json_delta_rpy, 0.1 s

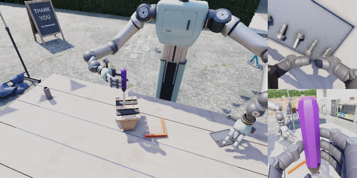R 568 -206 319, 34 94 0, 94 -34 0, 21, tips 0 -21 145, 23 17 146, 0 17 146, -23 18 146. L 487 469 27, 3 -2 -100, -85 53 -3, 5, tips 0 12 129, 23 -99 133, 0 -10 131, -23 -102 130. Base. Camera 1213 66 807, -75 -24 -61, -33 94 3

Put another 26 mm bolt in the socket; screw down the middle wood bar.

{"right": {"position": {"x": 0.0, "y": -3.6, "z": -4.7}, "grip": 0.05}, "left": {"position": {"x": -0.2, "y": -0.3, "z": -0.7}}}
